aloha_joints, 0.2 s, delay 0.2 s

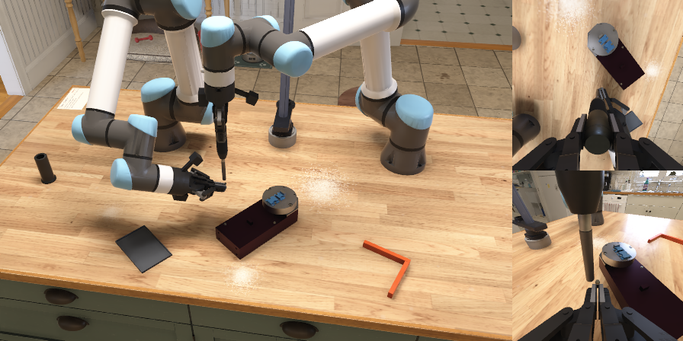R joints -5 14 120 85 43 32, 412 -140 118, -45 77 -44, 86 50 0, 2. L joints 46 17 77 95 89 -34, 391 -123 301, 0 -2 -100, 99 17 0, 30. Camera 1408 142 1025, -76 -13 -64, -16 99 -1
[0.806, 0.304, 1.342, 1.660, 1.559, -0.595, 0.35, -0.091, 0.252, 2.096, 1.487, 0.752, 0.560, 0.02]

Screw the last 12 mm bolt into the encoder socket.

[0.796, 0.307, 1.337, 1.659, 1.559, -0.604, 0.00, -0.091, 0.252, 2.096, 1.487, 0.752, 0.560, 0.00]
